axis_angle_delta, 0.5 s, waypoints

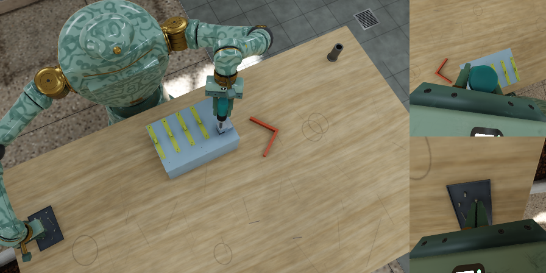R 545 -537 31, 2 2 -100, 15 -99 -2, 2. L 505 237 374, 41 -23 -88, -50 -86 -1, 33. Base. Camera 864 8 1384, -29 13 -95, 43 90 0

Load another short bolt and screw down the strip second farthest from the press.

right position: 0.2 9.9 4.7; rotation: 0.64 -0.54 0.54 17.4; gripper: 0.0
left position: -0.1 0.1 -1.3; rotation: -0.75 -0.67 0.01 0.3; gripper: 0.0
base: 0.0 -0.1 0.0
